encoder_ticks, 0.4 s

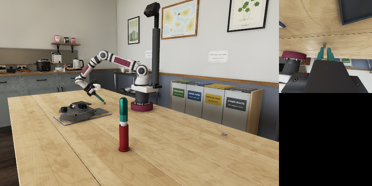R joints 44 63 76 -51 99 -49, 185 -295 34, -68 18 -71, -26 -97 0, 11. Camera 809 1027 377, -60 -78 -19, -80 61 1
2549,2768,2911,1470,3171,1494,11

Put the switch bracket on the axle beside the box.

2551,2781,2917,1478,3147,1510,11
